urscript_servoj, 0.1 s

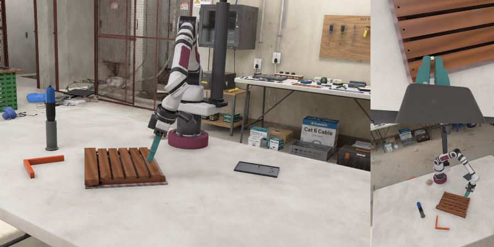R joints -27 46 87 -40 66 80, 417 132 76, 4 -34 -94, -84 -53 16, 6. Camera 1323 849 468, -81 -53 -24, -56 83 5
servoj([-0.4793, 0.8070, 1.5244, -0.6973, 1.1490, 1.4006])
rq_move(236)

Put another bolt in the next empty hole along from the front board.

servoj([-0.4584, 0.8762, 1.4312, -0.8725, 1.1178, 1.5436])
rq_move(255)
